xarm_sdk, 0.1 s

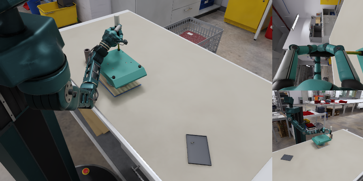R -15 701 273, 4 100 3, -47 4 -88, 16, tips 0 -9 144, 6 4 144, -29 17 153. Base. Camera 450 -329 813, -25 70 -67, 94 33 1
arm.set_servo_cartesian([-14.5, 701.3, 272.9, -88.3, 28.4, -1.2])
arm.set_gripper_position(94)
arm.move_thumb(0.0, -8.9, 144.0)
arm.move_index(6.3, 3.6, 143.9)
arm.move_middle(-28.7, 16.6, 152.8)
base.move(0.0, 0.0, 0.0)

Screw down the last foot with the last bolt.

arm.set_servo_cartesian([-14.6, 702.2, 268.0, -88.7, 28.1, -1.4])
arm.set_gripper_position(9)
arm.move_thumb(0.0, -3.9, 141.0)
arm.move_index(-6.7, -4.4, 133.9)
arm.move_middle(10.3, -5.4, 128.8)
